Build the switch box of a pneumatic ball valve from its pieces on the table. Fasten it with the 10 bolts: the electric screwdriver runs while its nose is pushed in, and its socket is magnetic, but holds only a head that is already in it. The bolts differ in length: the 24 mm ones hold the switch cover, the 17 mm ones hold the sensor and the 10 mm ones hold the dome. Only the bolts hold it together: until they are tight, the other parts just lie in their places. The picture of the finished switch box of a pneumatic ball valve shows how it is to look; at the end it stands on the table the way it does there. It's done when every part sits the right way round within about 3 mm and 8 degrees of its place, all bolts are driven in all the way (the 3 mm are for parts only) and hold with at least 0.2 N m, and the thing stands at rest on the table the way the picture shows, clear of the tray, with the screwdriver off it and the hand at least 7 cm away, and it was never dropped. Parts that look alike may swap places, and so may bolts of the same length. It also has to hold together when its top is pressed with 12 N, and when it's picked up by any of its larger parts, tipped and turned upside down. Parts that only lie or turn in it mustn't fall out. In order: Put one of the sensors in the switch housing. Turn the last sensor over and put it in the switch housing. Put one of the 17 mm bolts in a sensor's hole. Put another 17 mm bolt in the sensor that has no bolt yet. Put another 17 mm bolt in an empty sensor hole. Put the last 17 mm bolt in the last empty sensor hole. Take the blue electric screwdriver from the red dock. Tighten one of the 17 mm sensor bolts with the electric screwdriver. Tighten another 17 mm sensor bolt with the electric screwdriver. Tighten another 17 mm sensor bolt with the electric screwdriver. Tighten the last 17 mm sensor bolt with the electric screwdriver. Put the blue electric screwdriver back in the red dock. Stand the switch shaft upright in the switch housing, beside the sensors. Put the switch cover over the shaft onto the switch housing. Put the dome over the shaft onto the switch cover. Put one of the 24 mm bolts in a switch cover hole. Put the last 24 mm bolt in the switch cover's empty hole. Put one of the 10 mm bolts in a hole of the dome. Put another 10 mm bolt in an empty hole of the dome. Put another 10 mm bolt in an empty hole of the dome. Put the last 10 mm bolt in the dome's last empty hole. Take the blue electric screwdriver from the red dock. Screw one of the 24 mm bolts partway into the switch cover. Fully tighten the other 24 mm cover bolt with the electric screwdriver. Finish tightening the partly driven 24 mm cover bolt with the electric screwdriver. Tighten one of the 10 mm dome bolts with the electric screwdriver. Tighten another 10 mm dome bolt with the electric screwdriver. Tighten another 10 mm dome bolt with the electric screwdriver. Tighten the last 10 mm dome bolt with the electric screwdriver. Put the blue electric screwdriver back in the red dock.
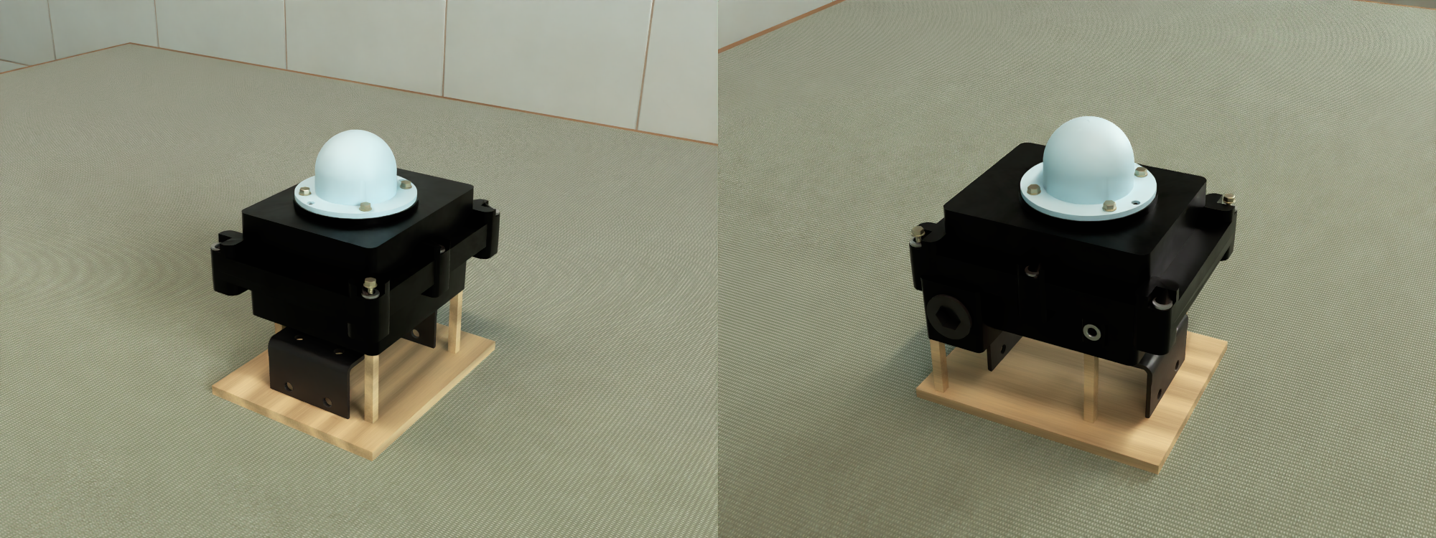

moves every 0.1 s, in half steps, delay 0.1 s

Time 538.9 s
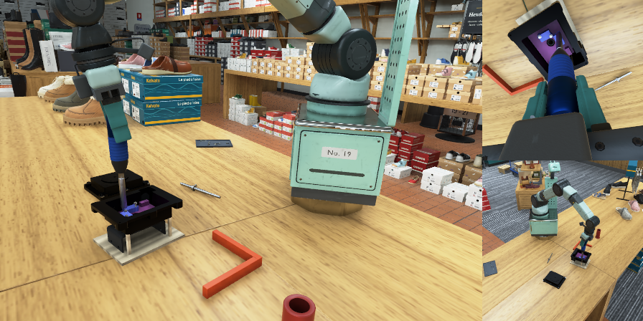C518 R446539405519598511450500587034e496444437

hold
hold
hold
hold
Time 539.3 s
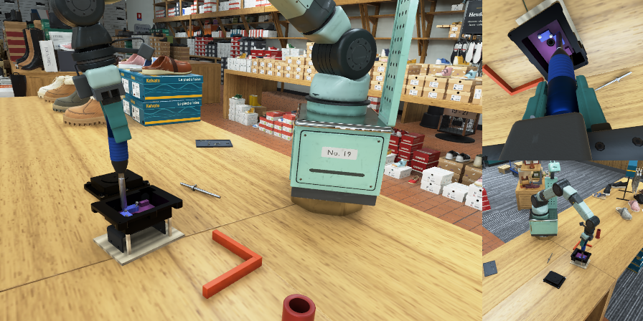C518 R446539405519598511450500587034e496444437

hold
hold
hold
hold
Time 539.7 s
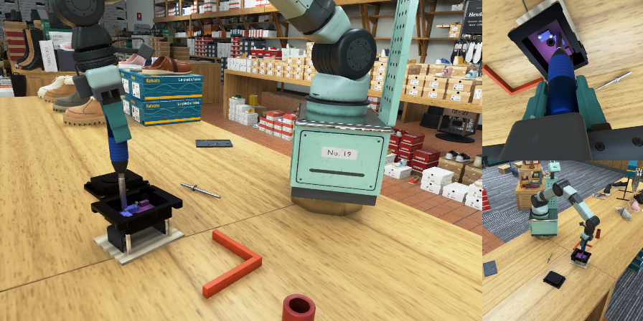C518 R446539405519598511450500587034e496444437

hold
hold
hold
hold
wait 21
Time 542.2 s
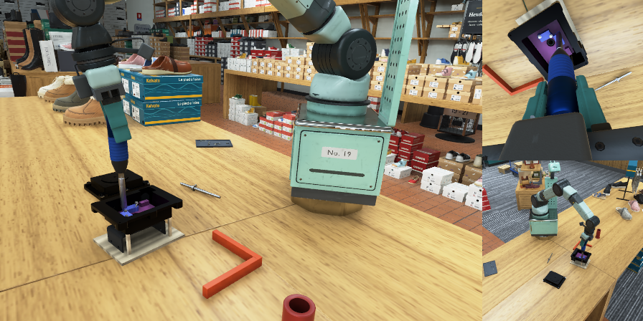C518 R446539405519598511450500587034e496444437

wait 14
R500500500
hold
R500498500
R500496500
R500492500
R500488500
R500482500
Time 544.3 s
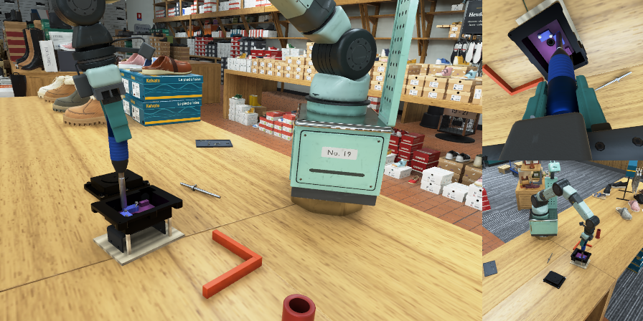C518 R446538405519598511450500587034e496443437

R503484500
R506486502
R512490504
R514492505
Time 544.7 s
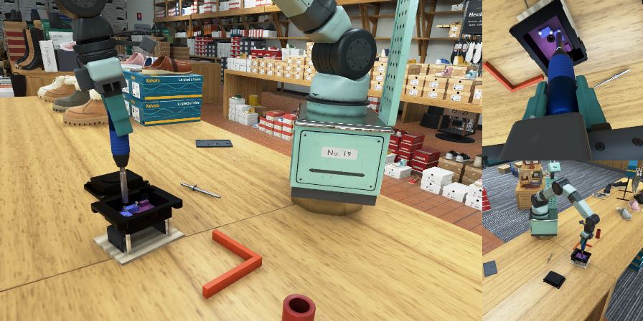C518 R447535405519598511450500587034e497442438

R512494504
R508498503
R506500502
hold
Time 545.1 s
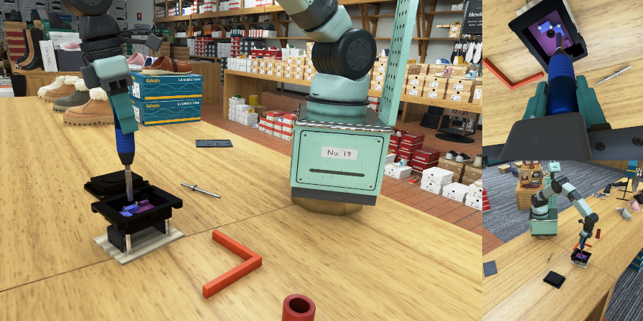C518 R450535406519598511450500587034e499439439

hold
R500498500
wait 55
R502500501
R505500503
R507502505
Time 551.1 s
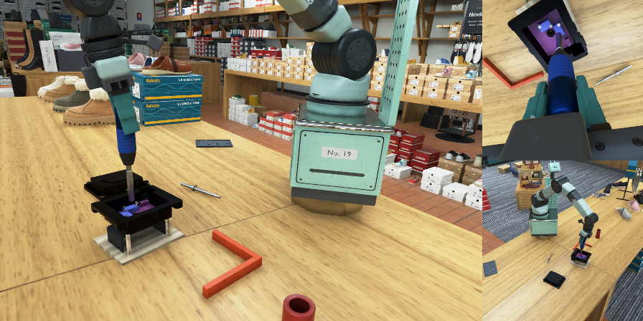C518 R450535406519598511450500587034e499439439

R509502504
R508502503
R505502503
hold
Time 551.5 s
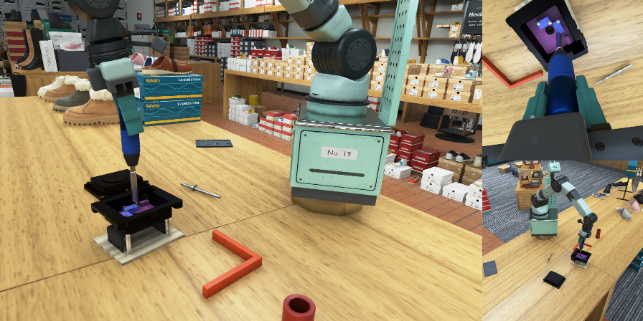C518 R452536407519598511450500587034e500438439

R500500500
R500500500
R500502500
R500502500
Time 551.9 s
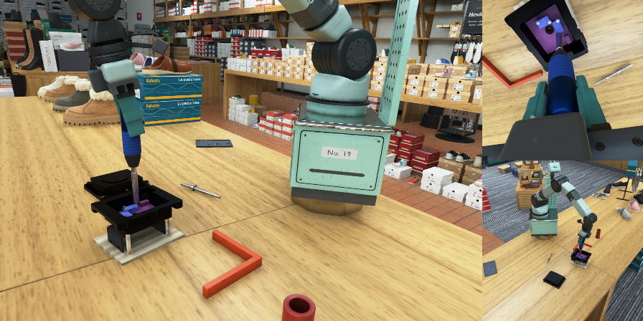C518 R452536407519598511450500587034e500438439

R500502500
hold
hold
hold
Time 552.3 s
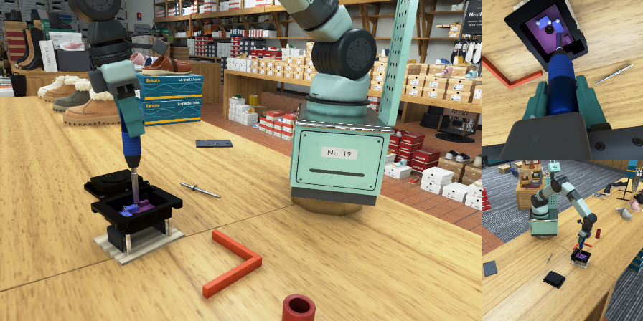C518 R452537407519598511450500587034e500438439

R500500500
hold
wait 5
R498500499
hold
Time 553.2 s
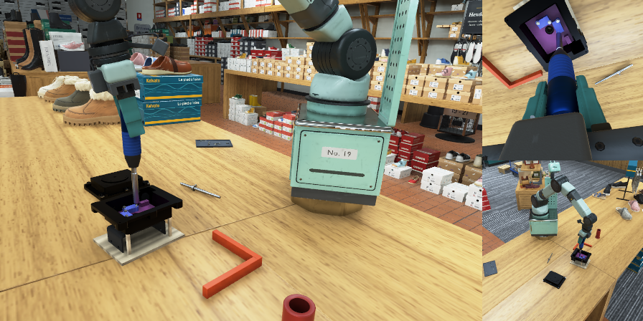C518 R452537407519598511450500587034e500438439

hold
R501500498
R503500500
hold
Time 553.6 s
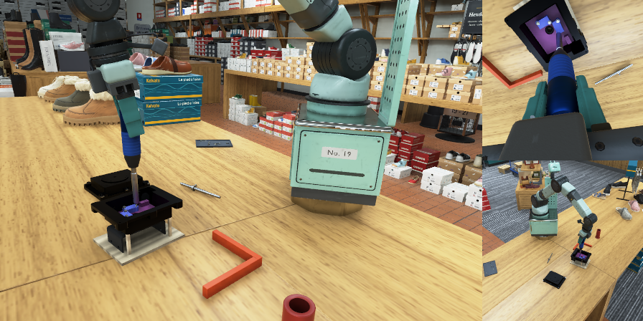C518 R452537407519598511450499587034e500438439

hold
R500500500
R499500502
hold
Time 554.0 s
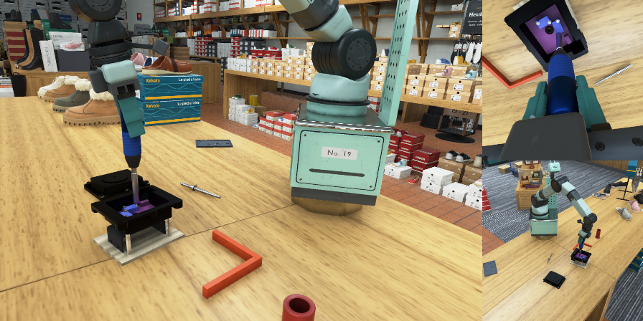C518 R452537407519598511450499587034e500438439

hold
hold
R498500499
hold
hold
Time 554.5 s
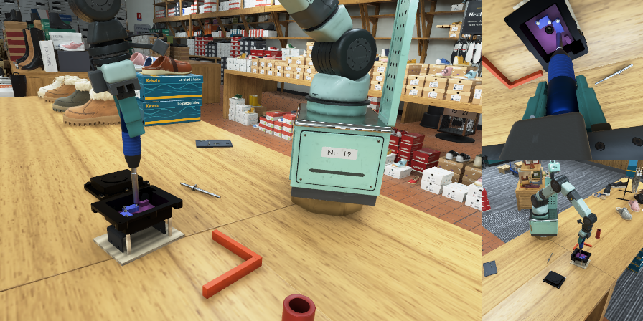C518 R452537407519598511450500587034e500438439

hold
R500500500499498502500
R500500500499496502500
R497500500500490500500
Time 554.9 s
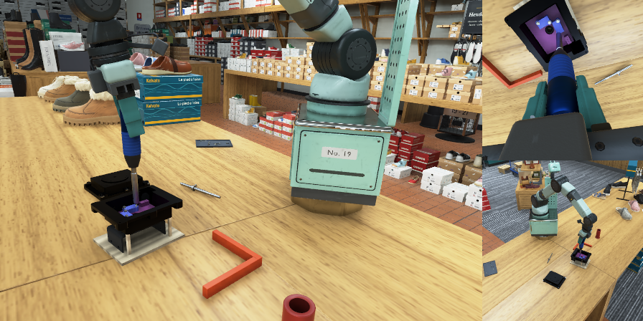C518 R452537407519598511450500587034e500438439

R497500500500486500500
R497500500499482502500
R497500500499480502500
R498500499500480500500
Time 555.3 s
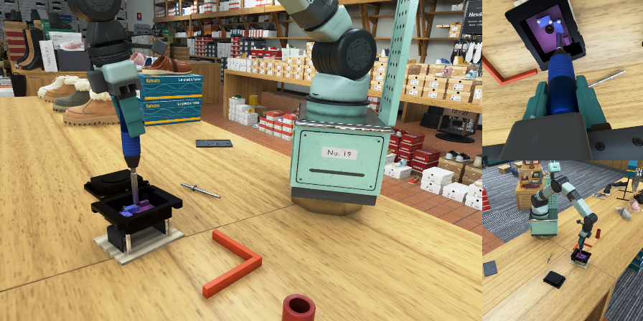C518 R451537407518598513442500581034e500438439

R498498499499480502500
R500498500500480500500
R500498500500480500500
R500500500500480500500
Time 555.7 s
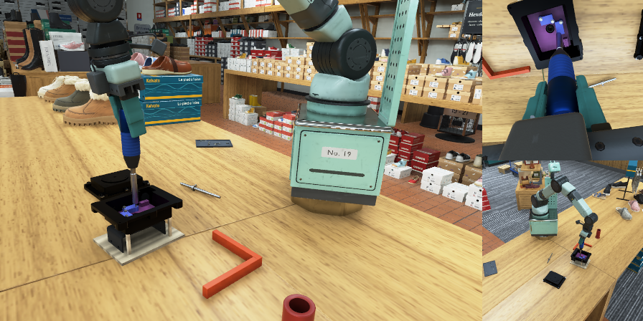C518 R451537407516598516429500571034e500438439

R500500500500482500500
R499502502500480500500
R499502502500478500500
R499502502498474499500
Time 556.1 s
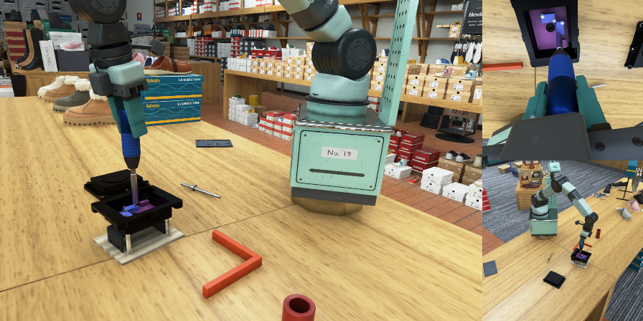C518 R451537408513598518421499561034e500438439

R499502502500472500500
R499500502500476500500
R499500502500482500500
hold
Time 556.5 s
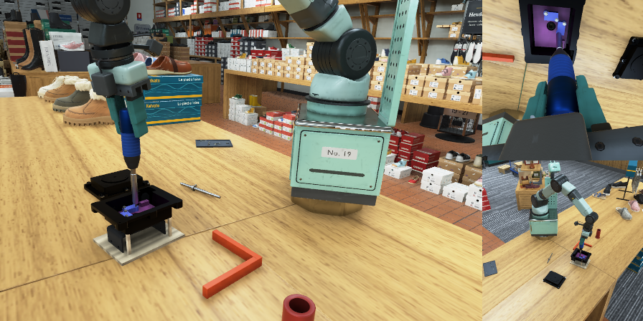C518 R451537408509598520410500543034e500438439

hold
R500500500500500500500
R500502500
hold
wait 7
